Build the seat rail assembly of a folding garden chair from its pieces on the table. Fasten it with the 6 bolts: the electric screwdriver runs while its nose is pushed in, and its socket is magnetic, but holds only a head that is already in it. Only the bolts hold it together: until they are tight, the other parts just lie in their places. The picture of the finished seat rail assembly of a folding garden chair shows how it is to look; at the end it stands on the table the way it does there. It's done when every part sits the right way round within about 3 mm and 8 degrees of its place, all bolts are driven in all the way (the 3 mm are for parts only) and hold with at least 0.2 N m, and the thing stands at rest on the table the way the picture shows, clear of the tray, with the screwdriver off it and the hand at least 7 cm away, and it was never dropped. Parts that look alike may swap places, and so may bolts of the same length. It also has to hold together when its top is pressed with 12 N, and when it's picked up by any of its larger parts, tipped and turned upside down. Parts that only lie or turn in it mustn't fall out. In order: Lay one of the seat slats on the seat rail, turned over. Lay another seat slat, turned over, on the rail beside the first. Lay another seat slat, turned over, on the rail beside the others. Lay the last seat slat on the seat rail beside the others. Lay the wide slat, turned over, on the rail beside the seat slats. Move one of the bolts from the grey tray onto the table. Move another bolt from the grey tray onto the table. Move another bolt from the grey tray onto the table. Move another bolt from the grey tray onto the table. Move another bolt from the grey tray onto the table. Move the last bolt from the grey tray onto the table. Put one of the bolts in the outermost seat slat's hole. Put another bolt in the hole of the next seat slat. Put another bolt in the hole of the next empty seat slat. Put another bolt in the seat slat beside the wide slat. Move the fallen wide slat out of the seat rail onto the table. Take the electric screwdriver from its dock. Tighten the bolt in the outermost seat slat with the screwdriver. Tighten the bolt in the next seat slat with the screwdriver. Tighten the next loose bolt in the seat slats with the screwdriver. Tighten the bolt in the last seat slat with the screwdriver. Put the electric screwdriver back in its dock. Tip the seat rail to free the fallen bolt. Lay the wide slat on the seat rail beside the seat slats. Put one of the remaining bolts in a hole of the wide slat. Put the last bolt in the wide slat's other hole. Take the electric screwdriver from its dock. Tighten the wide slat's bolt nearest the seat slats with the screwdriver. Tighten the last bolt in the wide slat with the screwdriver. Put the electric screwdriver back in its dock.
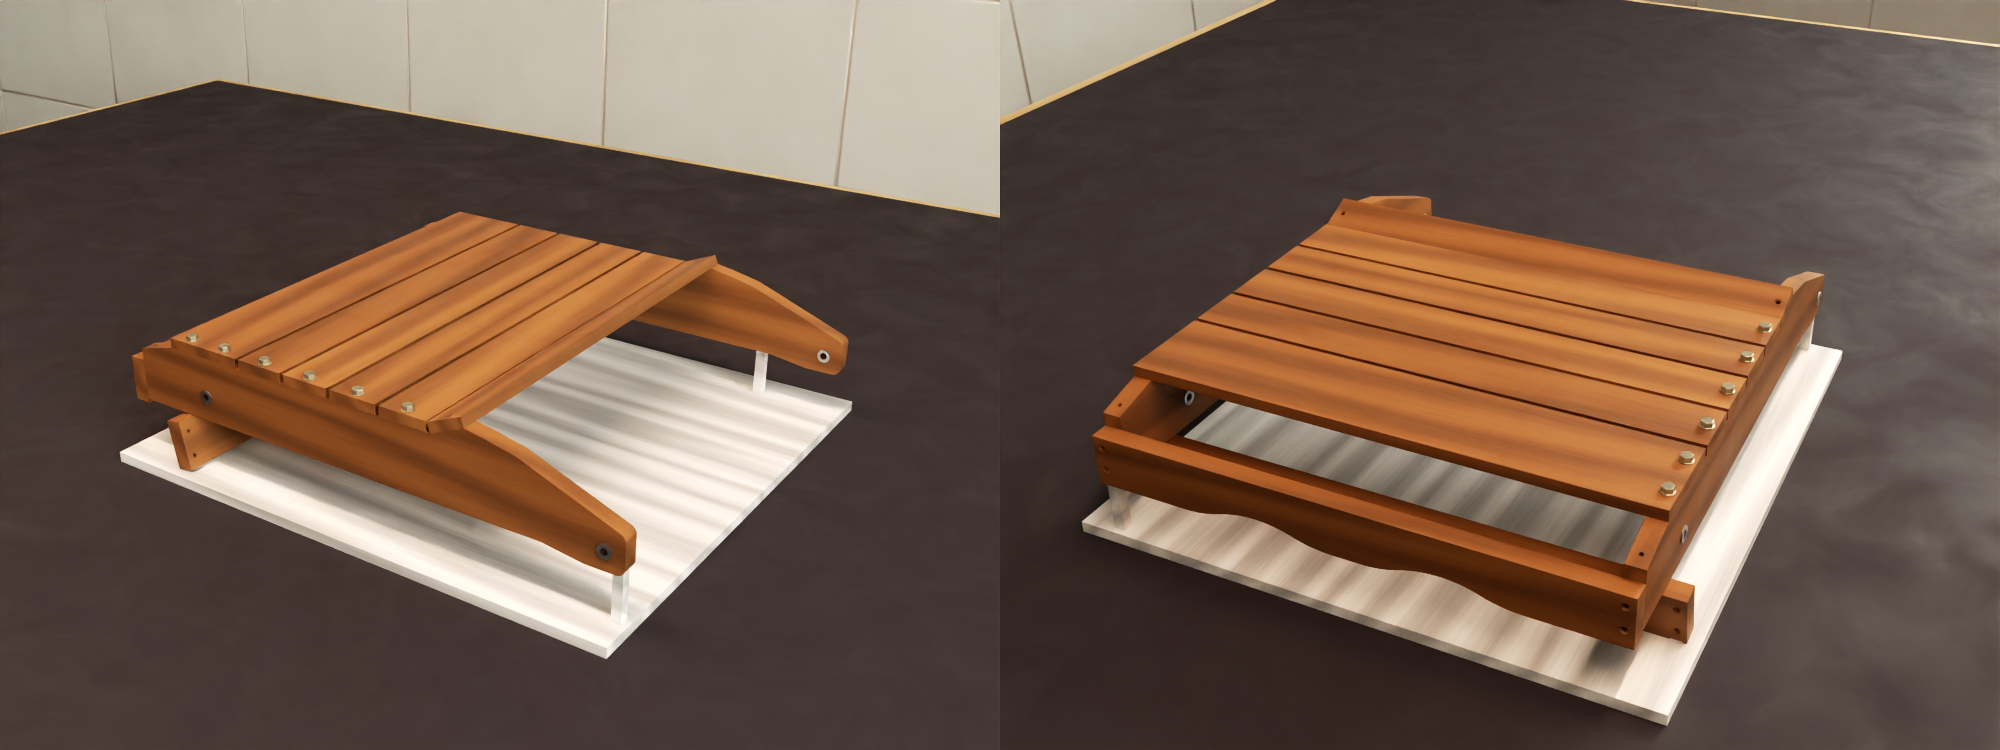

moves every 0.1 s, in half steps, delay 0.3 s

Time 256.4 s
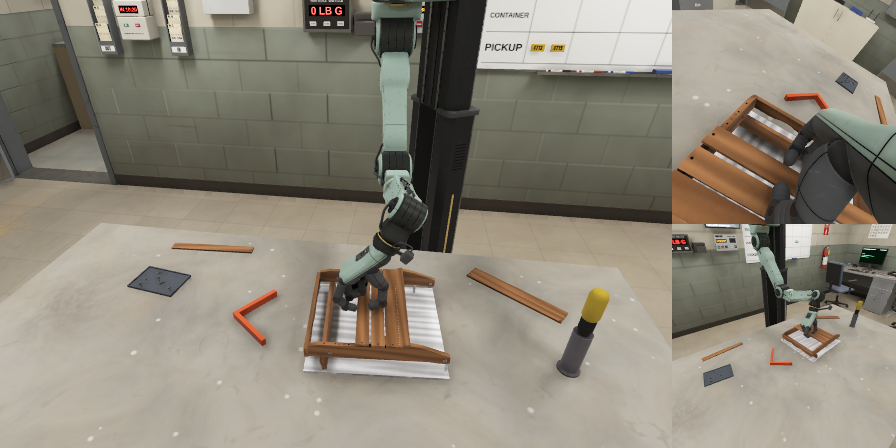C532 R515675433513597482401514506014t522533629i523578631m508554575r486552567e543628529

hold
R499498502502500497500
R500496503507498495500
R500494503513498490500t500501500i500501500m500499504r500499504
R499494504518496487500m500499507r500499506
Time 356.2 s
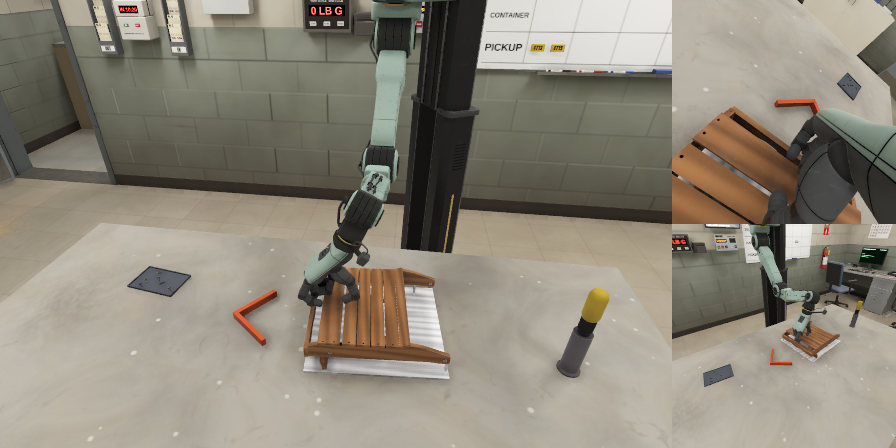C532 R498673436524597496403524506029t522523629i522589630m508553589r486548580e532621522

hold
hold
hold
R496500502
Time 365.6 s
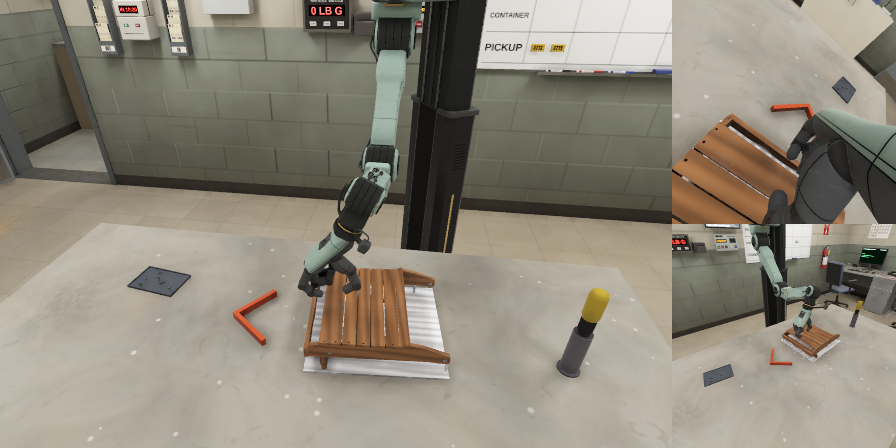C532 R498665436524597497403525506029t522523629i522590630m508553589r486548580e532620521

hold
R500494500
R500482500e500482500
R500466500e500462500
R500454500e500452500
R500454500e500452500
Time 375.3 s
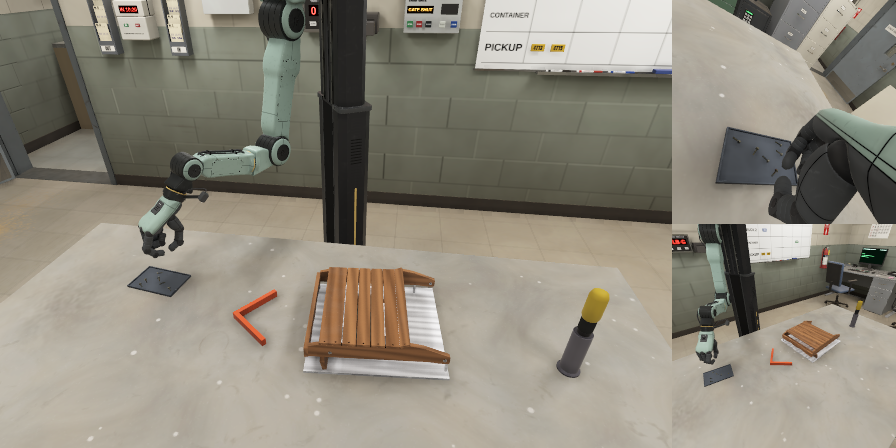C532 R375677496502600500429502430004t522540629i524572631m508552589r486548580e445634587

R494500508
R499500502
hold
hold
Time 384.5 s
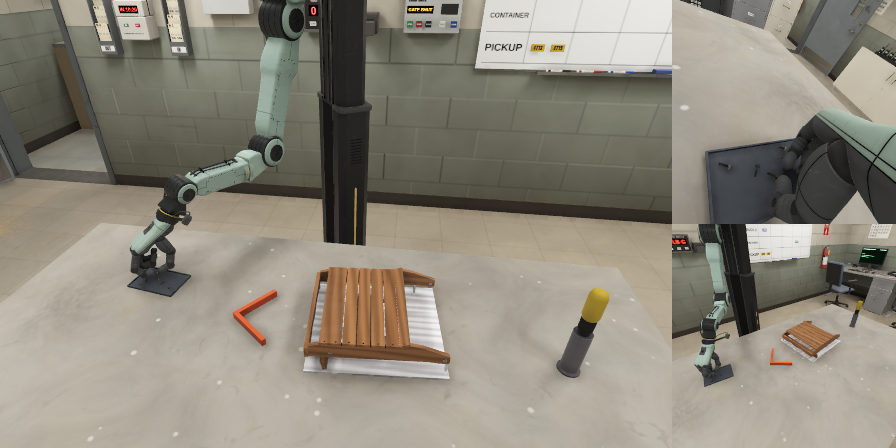C532 R368690487509599487412502453003t522541629i524572631m508552589r486548580e440632580

hold
hold
hold
Rt500499500
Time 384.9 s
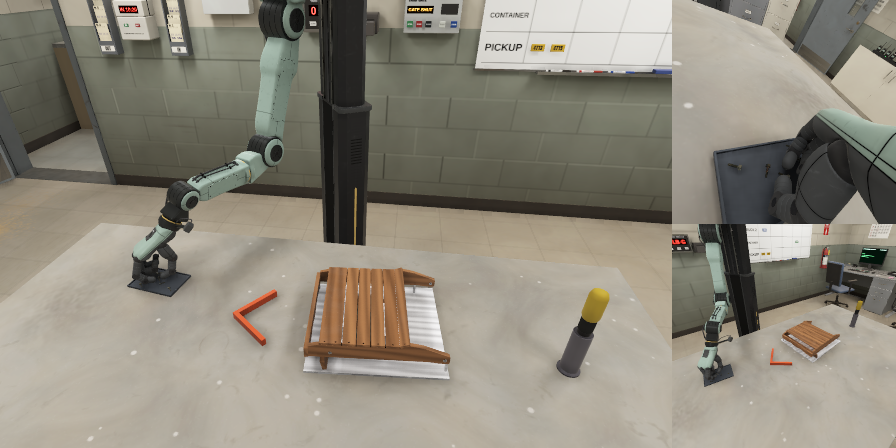C532 R369694485508599487411501455002t522541628i524572630m508552589r486548580e440631579

Rt500501500i500498500
Rt500504500i500495500
hold
Rt500504500i501495500
Rt500503500i501496500
Rt500503500i501496500
Rt500503500i500497500
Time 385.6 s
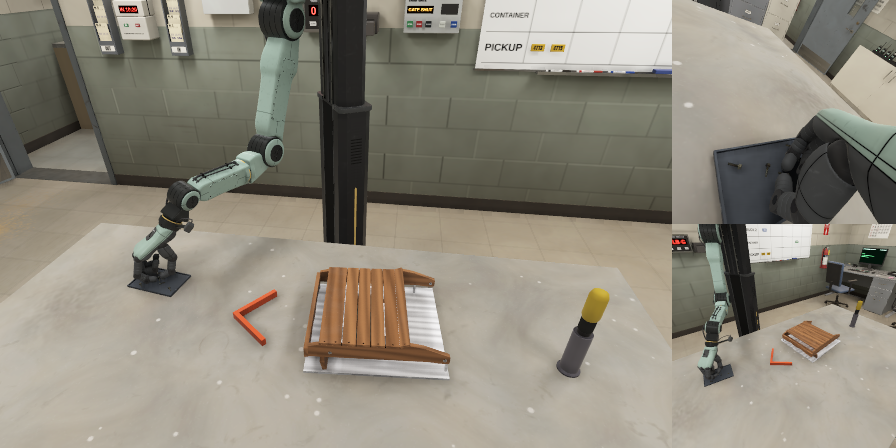C532 R369694485508599487411501455000t522543628i524569630m508552589r486548580e440631579

Rt500503500
Rt500499500i500499500
Rt500501499i500497499m500500498r500500498
Rt500502498i500497498m500500496r500500496
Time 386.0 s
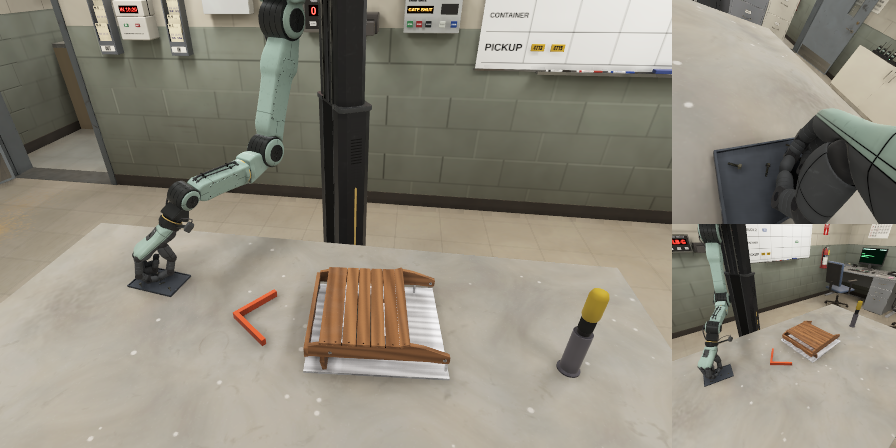C532 R369694485508599487411501455000t522547628i525564630m508552589r486548580e440631579

hold
Rm500500496r500500496
Rm500500496r500500497
Rm500500496r500500497
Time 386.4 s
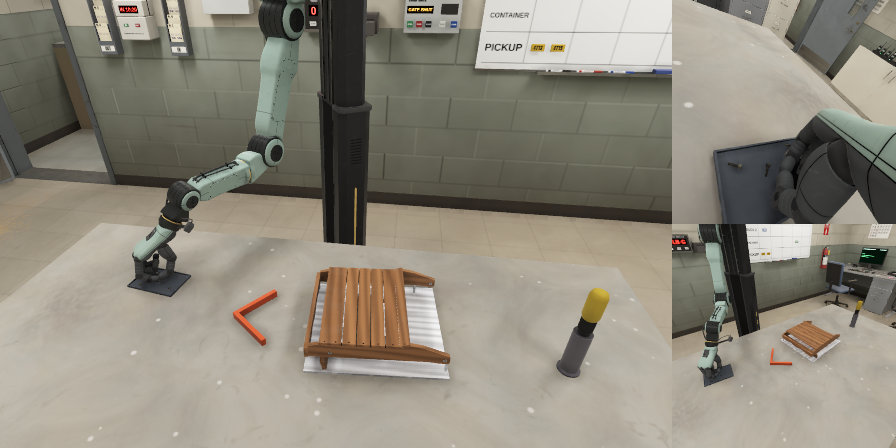C532 R369694485508599487411501454000t522547628i525563630m508553587r486548577e440631579

R500496500m500500496r500501497
R500486500m500500496r500501497
R500478500m500501497r500501498
R498476499r500501498
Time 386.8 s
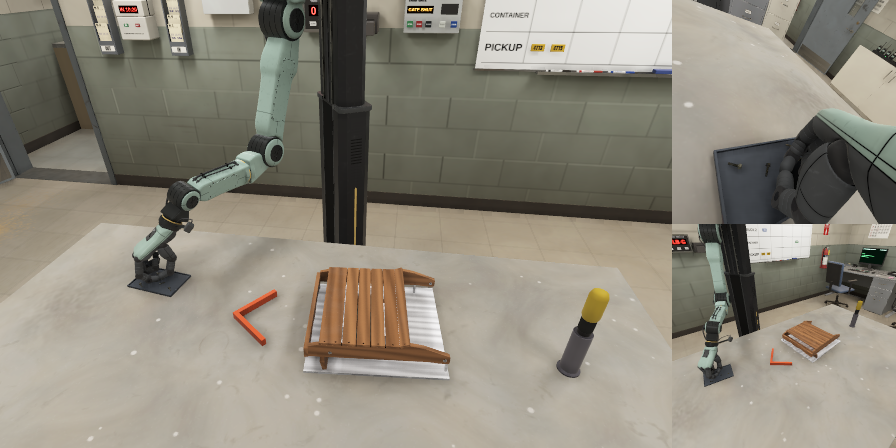C532 R369694485508599488411501455000t522547628i525563630m508553582r486548573e440631579

R500484500r500501499
R500492500r500501499
hold
hold
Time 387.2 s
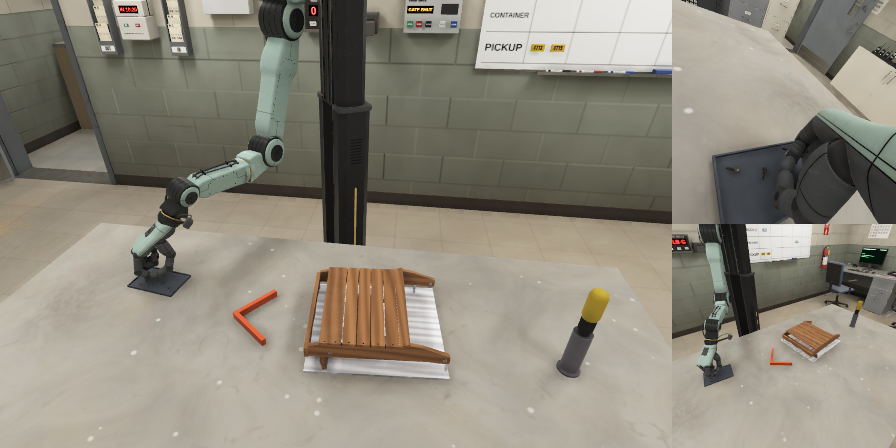C532 R369690485508599487411501454000t522547628i525563630m508554578r486550570e440631579

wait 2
R503500500500502500500
R518500497500510500500
R541502494503518500500
R568502488506530499500
R588500486507540501500
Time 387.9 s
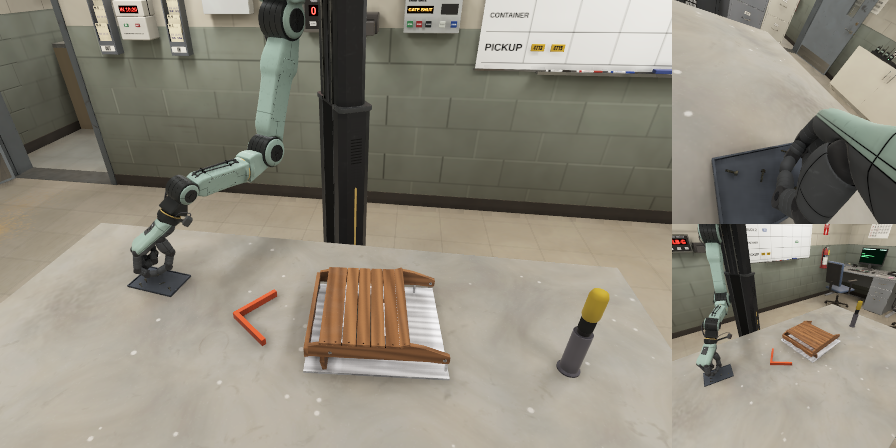C532 R370689485508599487411502455000t522547628i525563630m508554578r486551569e441632579

R599502485509544502500
R603504483510546500500
R602502482508548499500
R601500483510548497500
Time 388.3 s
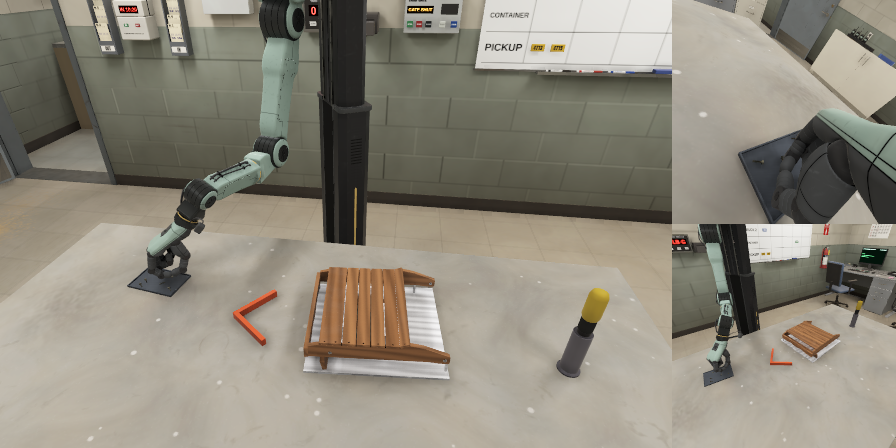C532 R383689483505599489403502476000t522548628i525563630m508554578r486551569e446632577

R601502483510546497500
R593504482510544497500
R575508486508536499500
R554514490507524498500
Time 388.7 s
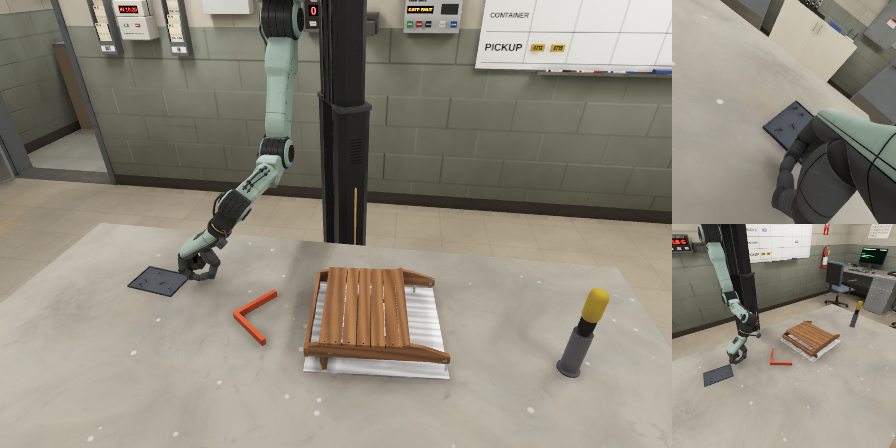C532 R403689480501600493400502508000t522548628i525563630m508554578r486551569e452629566

R529520495504512498500
R508518499
R502510501500500497500
R500502500500500497500
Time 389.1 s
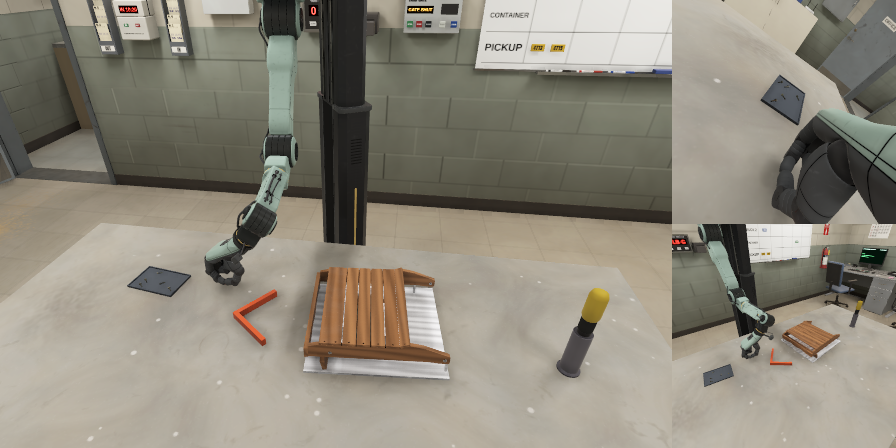C532 R423692476499600498408500539000t522548628i525563630m508554578r486551569e457622553

R500500500
hold
Ri500498500
Rt500501500i500499500
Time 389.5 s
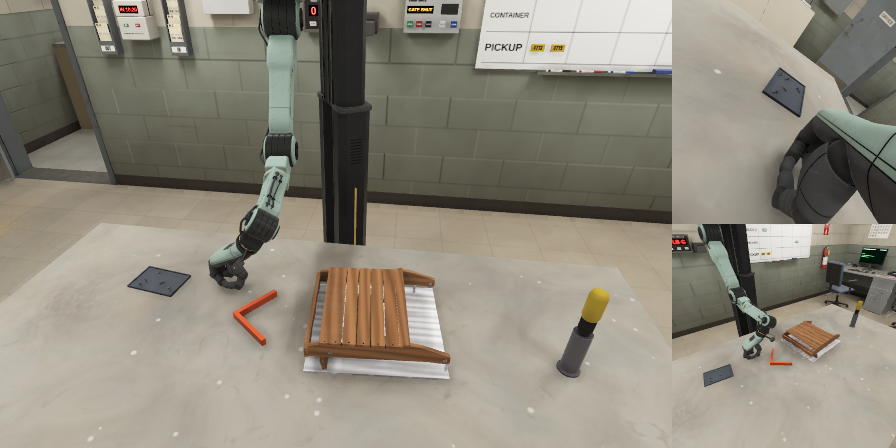C532 R424694476500600499408501540000t522548628i525563630m508554578r486551569e457621551

Rt500499500i500501500
hold
Rt500497500i499504500m500500502r500499502
Rt500494500i499507500r500498506
